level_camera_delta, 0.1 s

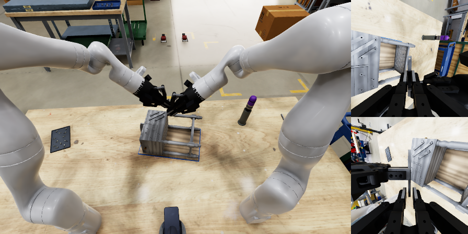R -10 548 484, -71 71 -5, 70 71 5, 14. L -46 546 524, 69 72 4, 72 -69 6, 7. Camera 821, 0 77 63, 100 0 0

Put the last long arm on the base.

R500500500500500500502 L500500500500500500493
